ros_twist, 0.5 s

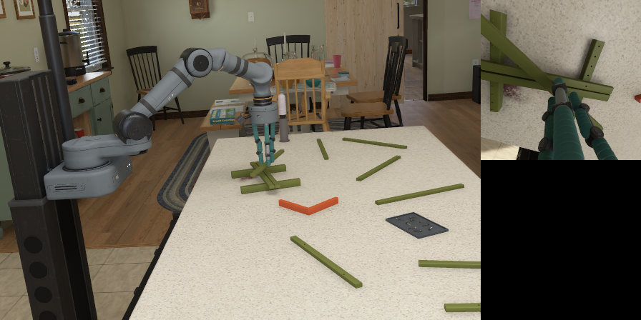R 614 239 90, 0 -1 -100, 95 -30 0, 27. Base. Camera 723 -1667 631, -10 96 -27, 99 8 -8

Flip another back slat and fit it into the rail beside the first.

twist: {linear: {x: 0.044, y: 0.024, z: -0.010}, angular: {x: 0.01, y: 0.01, z: 0.92}}
gripper: {position: 0.000}
cmd_vel: {linear: {x: 0.000, y: 0.000}, angular: {z: 0.000}}
